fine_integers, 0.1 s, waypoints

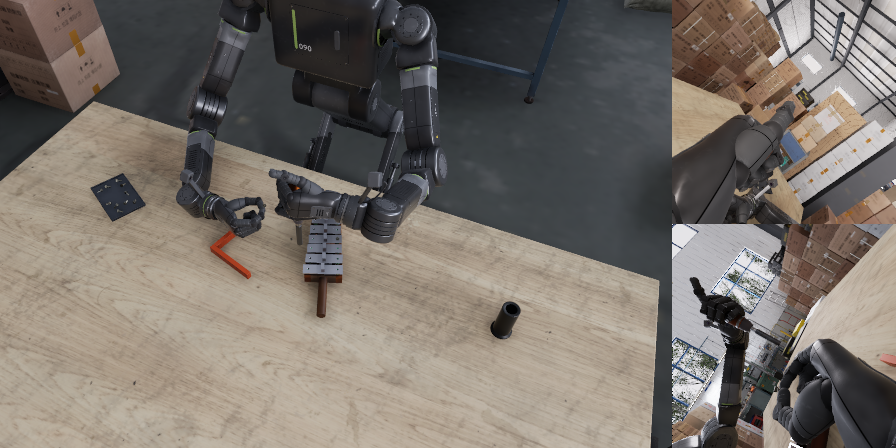R 474 42 137, -50 84 23, 86 51 3, 0, tips 18 39 106, 19 52 109, 7 45 64, -10 42 57, -22 42 52. L 519 118 334, -49 -87 8, -87 48 -10, 0, tips 66 -95 79, 21 -37 71, 5 -33 67, -11 -33 66, -30 -50 75. Base. Camera 1167 517 1083, -58 -25 -77, -40 91 1
47430,4174,13657,-6725,-12216,-8933,0,1753,3865,10576,1914,5175,10866,665,4474,6426,-1047,4201,5724,-2176,4156,5211,51855,11850,33442,7181,-13855,9227,0,6558,-9462,7943,2128,-3720,7150,515,-3330,6673,-1104,-3255,6607,-2987,-5035,7493,0,0,0

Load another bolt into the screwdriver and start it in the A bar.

47424,4101,13696,-6779,-12228,-8945,0,1818,4112,10460,1933,4902,10632,660,4453,6487,-1065,4220,5692,-2129,4115,5247,51859,11876,33470,7183,-13921,9180,0,6345,-9569,7914,2136,-3752,6798,516,-3494,6343,-1106,-3411,6297,-2970,-5105,7517,-2,-30,3
